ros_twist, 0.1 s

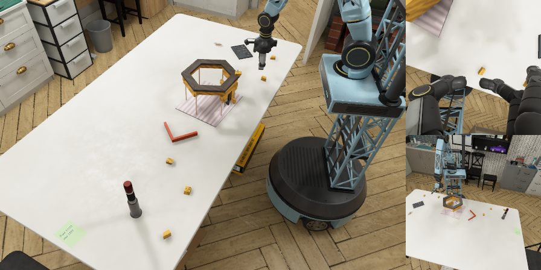R 459 -192 141, 0 -6 -100, 3 -100 6, 24, tips 0 -26 157, 30 116 164, 0 22 158, -30 116 164. Base. Camera 581 1306 1154, 9 -67 -73, -99 -13 0

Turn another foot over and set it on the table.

twist: {linear: {x: -0.035, y: -0.034, z: -0.021}, angular: {x: 0.00, y: 0.00, z: 1.18}}
gripper: {position: 0.021}
thumb: {thumb_x: 0.000, thumb_y: -0.014, thumb_z: 0.005}
index: {index_x: 0.000, index_y: 0.069, index_z: -0.054}
middle: {middle_x: 0.000, middle_y: 0.016, middle_z: 0.011}
ring: {ring_x: 0.000, ring_y: 0.068, ring_z: -0.054}
cmd_vel: {linear: {x: 0.000, y: 0.000}, angular: {z: 0.00}}
